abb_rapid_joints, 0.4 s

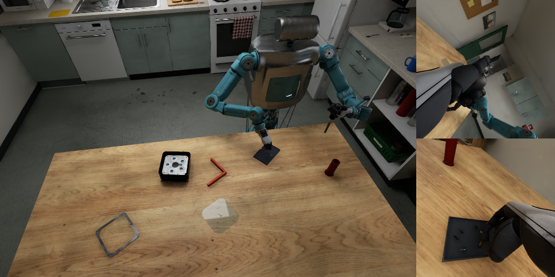R joints 30 46 -38 124 32 -72 49, 458 -182 806, -5 18 -98, 99 12 -3, 0, tips 17 41 106, 19 53 108, 7 45 63. L joints 41 30 -21 96 134 -67 36, 451 90 1095, -62 -71 33, -74 67 7, 0, tips 66 -95 79, 21 -31 70, 5 -32 60. Torso joints 251. Base. Camera 1306 -629 1902, -66 8 -75, 15 99 -3
T_ROB_R: MoveAbsJ [29.5,46.0,-37.7,124.3,31.8,-72.3,48.8], vmax, fine, tool0;
T_ROB_R: g_MoveTo 0.0;
T_ROB_R: Set_thumb [17.4,41.2,105.7];
T_ROB_R: Set_index [18.9,53.4,107.5];
T_ROB_R: Set_middle [6.9,44.7,62.9];
T_ROB_L: MoveAbsJ [40.6,30.2,-20.8,96.4,133.7,-66.9,35.9], vmax, fine, tool0;
T_ROB_L: g_MoveTo 0.0;
T_ROB_L: Set_thumb [65.8,-95.2,78.9];
T_ROB_L: Set_index [21.1,-30.9,69.5];
T_ROB_L: Set_middle [4.6,-31.7,60.0];
Set_torso [251.4];
Set_base [0.0,0.0,0.0];

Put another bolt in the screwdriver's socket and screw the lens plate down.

T_ROB_R: MoveAbsJ [35.8,46.7,-34.5,129.6,38.6,-81.5,50.1], vmax, fine, tool0;
T_ROB_R: g_MoveTo 0.3;
T_ROB_R: Set_thumb [20.1,56.2,95.3];
T_ROB_R: Set_index [22.4,38.8,97.0];
T_ROB_R: Set_middle [6.9,44.5,63.5];
T_ROB_L: MoveAbsJ [40.7,30.3,-20.8,96.5,133.6,-66.9,35.9], vmax, fine, tool0;
T_ROB_L: Set_thumb [64.4,-95.7,79.5];
T_ROB_L: Set_index [21.6,-32.0,65.3];
T_ROB_L: Set_middle [5.2,-33.9,58.1];
Set_base [0.0,-0.2,0.0];
